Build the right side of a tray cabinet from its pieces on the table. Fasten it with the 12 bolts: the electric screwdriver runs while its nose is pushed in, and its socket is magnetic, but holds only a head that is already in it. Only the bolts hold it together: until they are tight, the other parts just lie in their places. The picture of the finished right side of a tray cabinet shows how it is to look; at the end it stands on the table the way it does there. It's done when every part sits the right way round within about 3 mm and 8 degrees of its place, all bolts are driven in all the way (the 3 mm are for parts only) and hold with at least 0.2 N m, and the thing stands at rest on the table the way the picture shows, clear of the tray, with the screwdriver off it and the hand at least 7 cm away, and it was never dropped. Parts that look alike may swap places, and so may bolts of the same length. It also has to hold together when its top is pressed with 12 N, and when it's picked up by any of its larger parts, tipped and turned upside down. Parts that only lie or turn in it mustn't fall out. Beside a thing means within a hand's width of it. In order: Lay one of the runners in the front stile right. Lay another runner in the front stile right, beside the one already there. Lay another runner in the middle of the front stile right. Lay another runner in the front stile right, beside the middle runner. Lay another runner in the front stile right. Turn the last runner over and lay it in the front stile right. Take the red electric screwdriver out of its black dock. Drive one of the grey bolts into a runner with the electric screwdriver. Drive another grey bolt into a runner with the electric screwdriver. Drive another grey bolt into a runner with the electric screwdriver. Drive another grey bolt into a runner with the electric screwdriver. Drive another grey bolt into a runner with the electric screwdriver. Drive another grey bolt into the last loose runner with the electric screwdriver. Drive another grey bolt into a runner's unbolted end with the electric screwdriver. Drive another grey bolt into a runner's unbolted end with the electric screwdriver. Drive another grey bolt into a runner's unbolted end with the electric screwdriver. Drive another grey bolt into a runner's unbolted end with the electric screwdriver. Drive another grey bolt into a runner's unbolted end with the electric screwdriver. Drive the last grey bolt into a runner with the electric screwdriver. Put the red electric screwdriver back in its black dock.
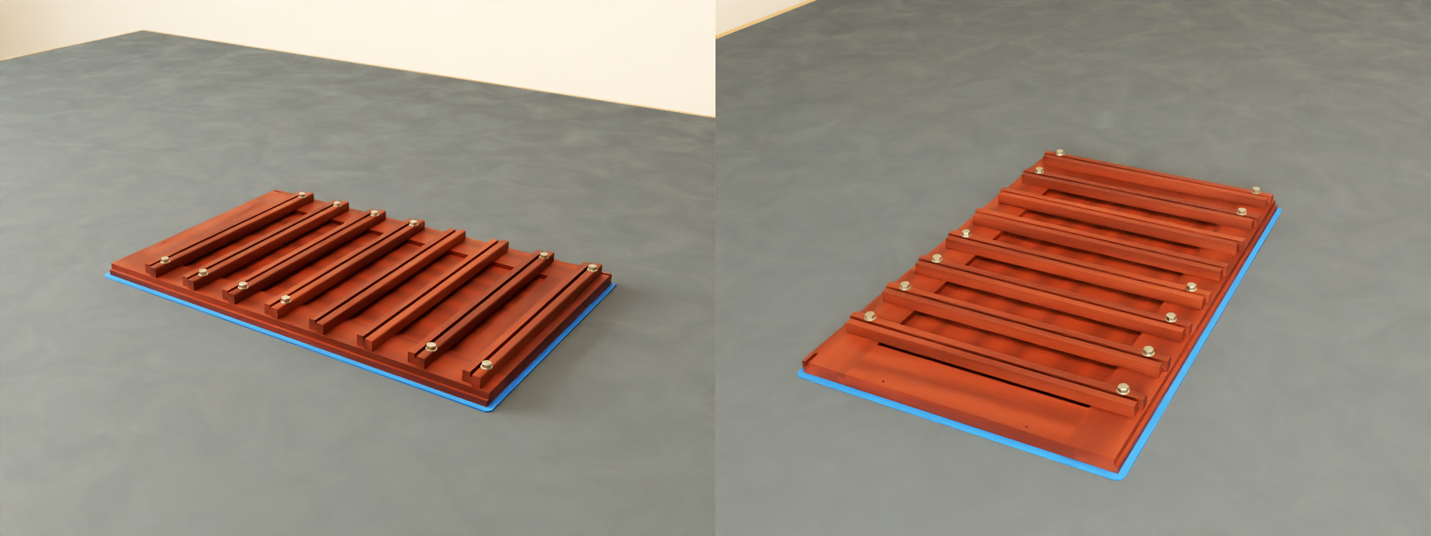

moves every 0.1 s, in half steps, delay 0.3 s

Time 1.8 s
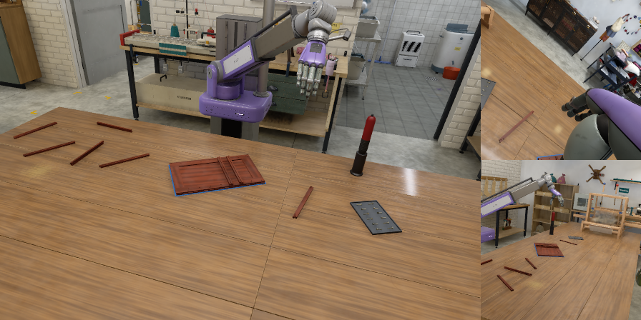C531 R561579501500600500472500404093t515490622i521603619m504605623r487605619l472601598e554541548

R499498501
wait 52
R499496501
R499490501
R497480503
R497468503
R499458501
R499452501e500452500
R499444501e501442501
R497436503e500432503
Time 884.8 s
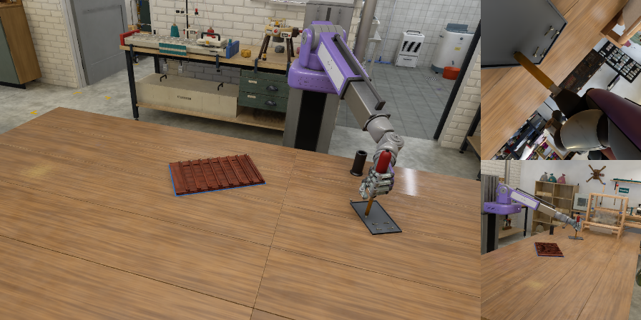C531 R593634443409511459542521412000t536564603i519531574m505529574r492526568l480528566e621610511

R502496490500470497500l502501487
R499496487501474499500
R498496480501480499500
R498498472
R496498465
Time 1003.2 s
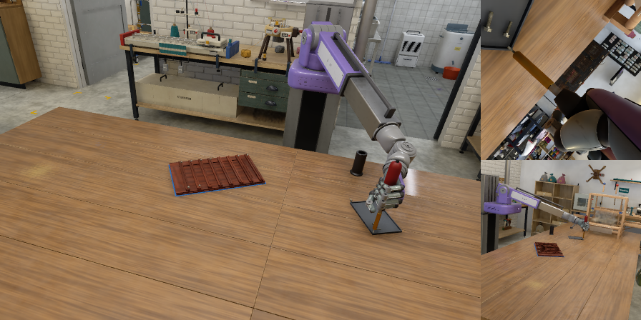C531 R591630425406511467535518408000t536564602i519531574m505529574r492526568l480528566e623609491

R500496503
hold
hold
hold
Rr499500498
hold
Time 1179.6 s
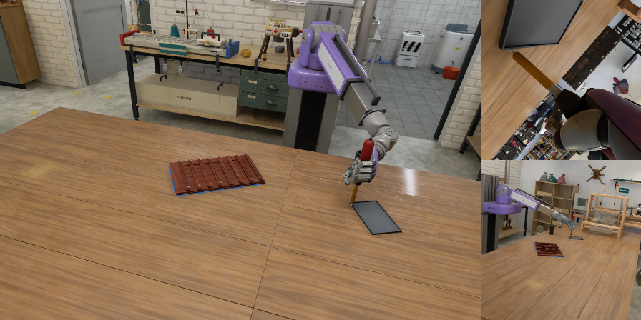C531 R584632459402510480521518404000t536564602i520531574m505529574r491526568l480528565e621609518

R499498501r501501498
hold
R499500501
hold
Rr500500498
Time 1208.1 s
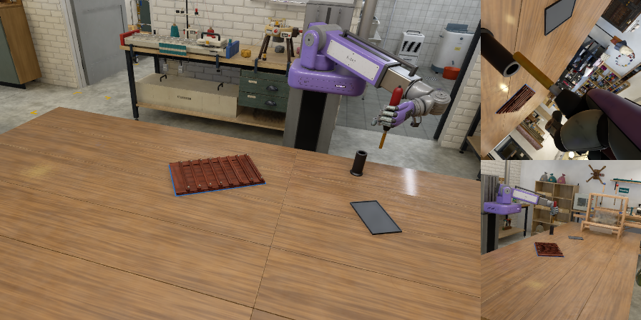C531 R621608520411510544459518411000t536564603i519531574m505529574r492526569l480528566e661589543

Ri501500496l501501486
hold
hold
Rr499499498
Ri501499497
Rl502501486
hold
hold
Rr500500498
hold
hold
hold
hold
Rr500500498
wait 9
Rr500501498
Rl502501485
hold
R493498501
R482498501i501498496
R466498502r500500498
R450498503
R443500502
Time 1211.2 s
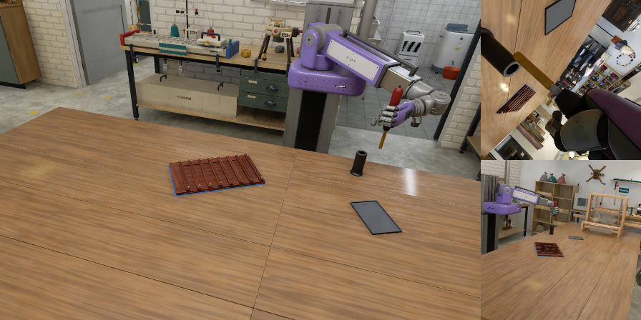C531 R620608520411510544458518411000t536564602i519532574m505529574r492527568l480528566e661589543

R441500499
R452506499
R467512501r500499498
R484520501
R494524500i501499496
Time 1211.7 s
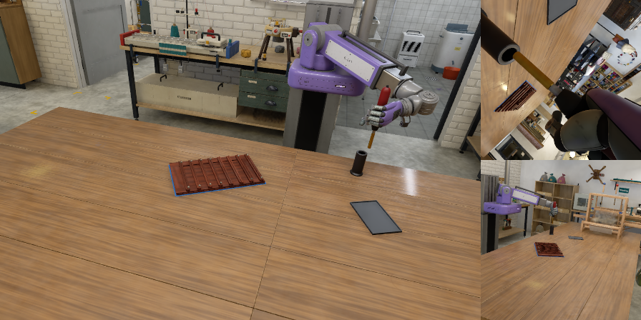C531 R609608520411510544458518411000t536564603i519531574m505529574r492526568l480528565e651589543

R499526499
R497530500
R499536501
R499542501
R500548503
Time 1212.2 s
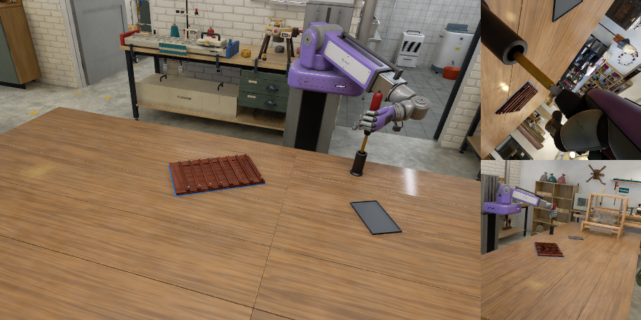C531 R605615520411510544458518411000t536564603i519531573m505529574r492526568l480528565e648595543

R497550503i501500497
R497542503
R499530501
R501516501r500500499
hold
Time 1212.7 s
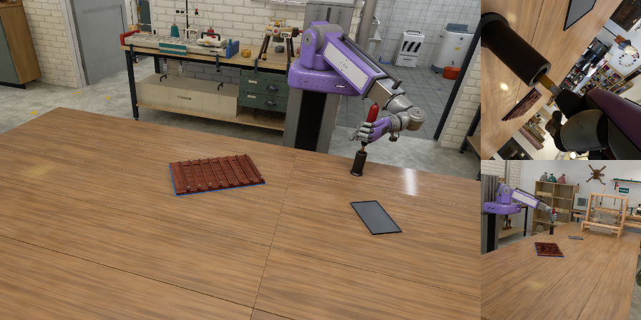C531 R605626520411510544458518411000t536564603i519531574m505529574r492526568l480528565e648605543

Rl502502486
hold
hold
R499498501
hold
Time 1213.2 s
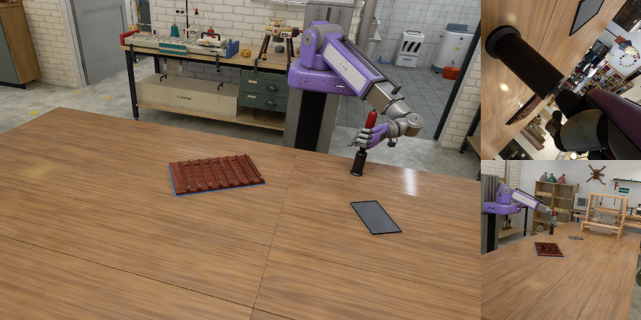C531 R605630520411510544458518411000t536564603i519532574m505529574r492526568l480528566e649607543

R497500500
Rr499501498
R497504500
R499508501i500499496
R499510501l502501486
R500510500
R499510499r500500498
R497510500
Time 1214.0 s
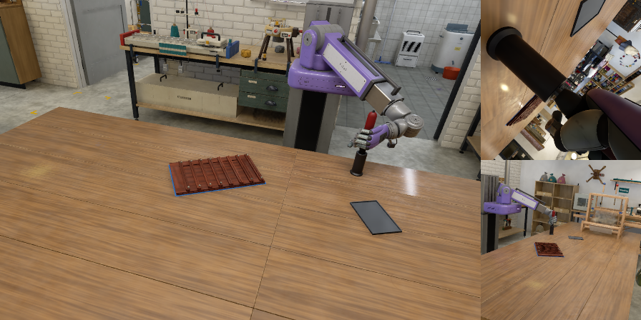C531 R605631520411510544458518411000t536564603i519532573m505529574r491527568l480528566e648608542

R497508500i501499497
R499506501r500499498
R499504501
hold
R499498501l502501486
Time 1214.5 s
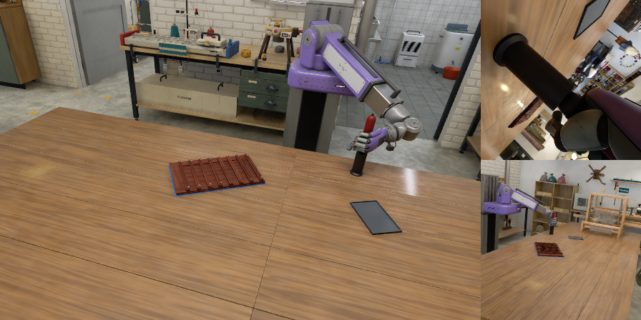C531 R605634519411510544458518411000t535564603i519532573m505529574r491527568l480528566e648610542

hold
hold
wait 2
R497498500
Ri502499497r500500499
R497498500500500500500i500500501r500501500l501501499
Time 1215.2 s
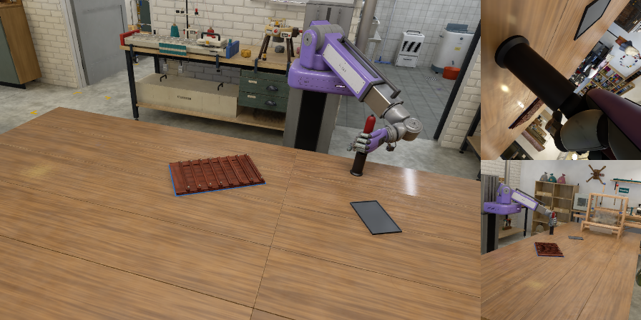C531 R605634520411510544458518411000t535564603i519532573m505529574r492526568l480528566e648610542

Rt499495505i501501513m500501505r500500501
R499500501t496479514i502518536m500509523r499502517l501501504
Rt490456521i504544547m499535544r497522542l498509522
Rt486444516i503563536m499566543r495554551l493538537
Rt487450507i501554514m499559527r497576533l490563529
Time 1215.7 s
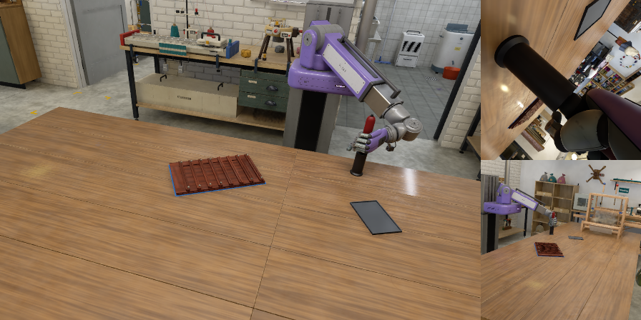C531 R605634519411510544459518411000t536561605i519531579m505529577r492526570l480529568e648610542

Rt489465499i499533499m499544507l494563510
Rt492481497i499515497m500521499r501526499
Ri499507498r500510497l501515494
Rt497496499l501506497
R499498501
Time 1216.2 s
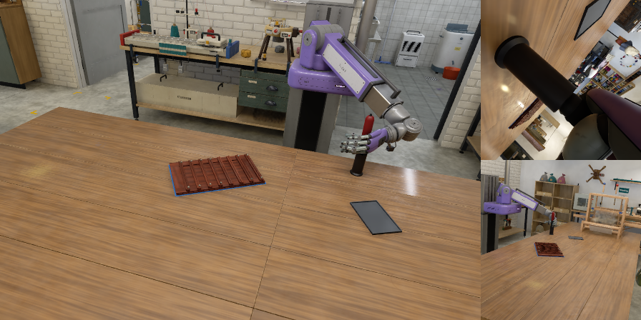C531 R605634519411510544458518411087t519496623i522599621m504598624r488600621l471592603e648610542

R507498499l500501499
R517498495r500501500l500501500
R536494485
R550492477l500500501
R560490473l501500500
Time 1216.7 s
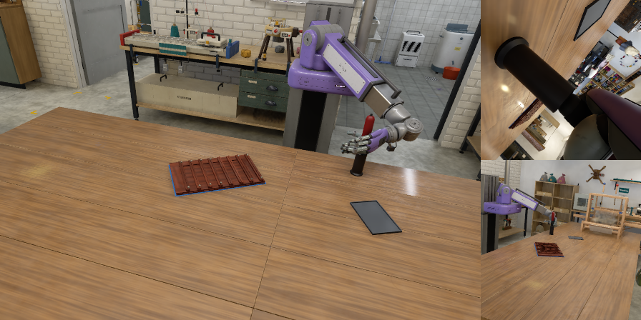C531 R606634519411510544458518411093t515490622i521603619m504605623r487605619l472601599e649610542

R564492471l501500500
R564492471l500501500
R561490471
R559478471
R557464473
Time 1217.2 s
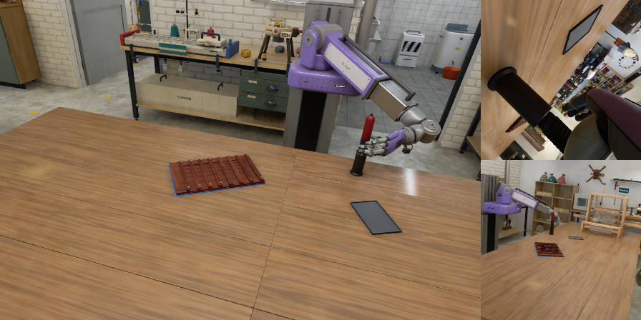C531 R621633512411510544459518411093t515490622i521603619m504605623r487606619l472602598e663610534

R553444471
R544436474
R533444479
R521462488
R509480494
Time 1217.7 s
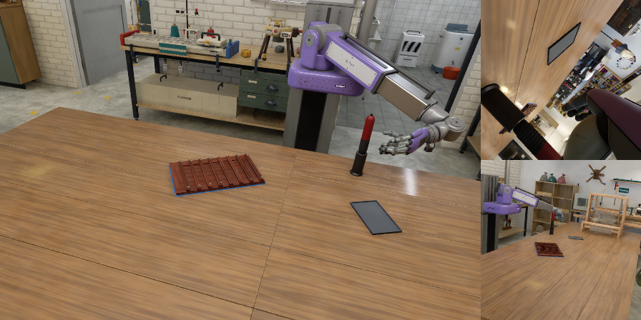C531 R635623505411511544458518411093t515490622i521603619m504605623r487606619l472602598e675602527

R501492499
hold
hold
hold
hold
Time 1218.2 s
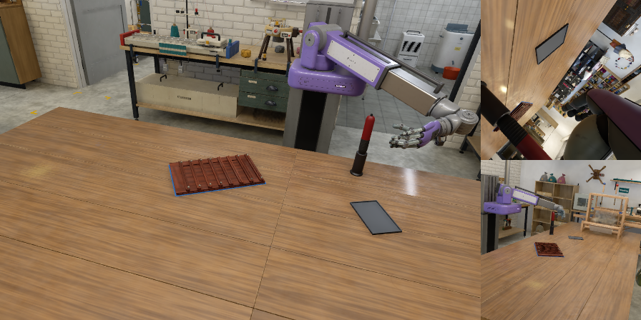C531 R638618503411510544458518411093t515490622i521603619m504605623r487606619l472602598e678598525

hold
hold
hold
hold
hold
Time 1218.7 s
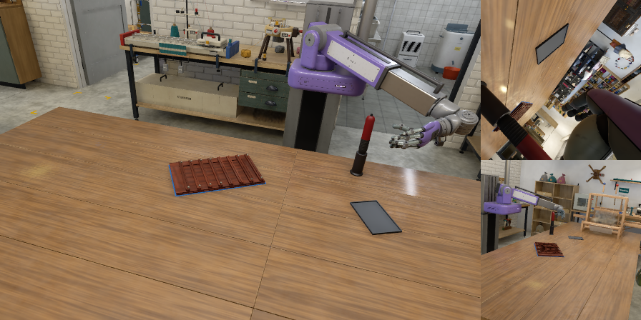C531 R638618503411510544458518411093t515490622i521603619m504605623r487606619l472602598e678598525

hold
hold
hold
hold
hold
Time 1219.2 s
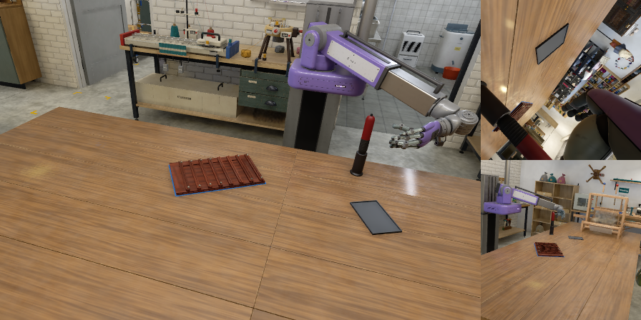C531 R638618503411510544458518411093t515490622i521603619m504605623r487606619l472602598e678598525

done
